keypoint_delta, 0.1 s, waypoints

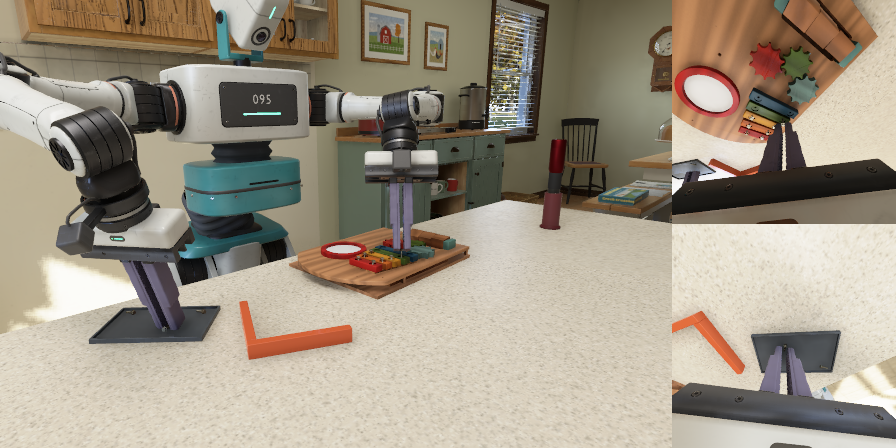R -235 265 540, 7 94 33, -98 0 21, 10. L 111 220 720, -3 89 -45, 100 0 -8, 6. Base. Camera 283, 0 25 97, 100 2 0

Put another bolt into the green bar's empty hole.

R500500500504500499495500500 L500501500504501499495501501 B500500500
